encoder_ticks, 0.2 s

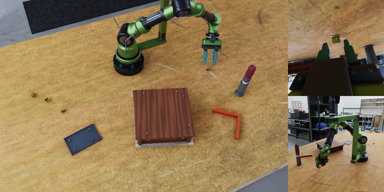R joints -53 47 36 95 -88 89 -63, 198 396 46, 52 -25 -82, 44 90 0, 40. Camera 943 -341 1097, -53 24 -81, 41 91 1
1441,2585,2459,3134,1043,3066,1332,40

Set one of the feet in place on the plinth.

1433,2587,2454,3143,1031,3062,1335,40
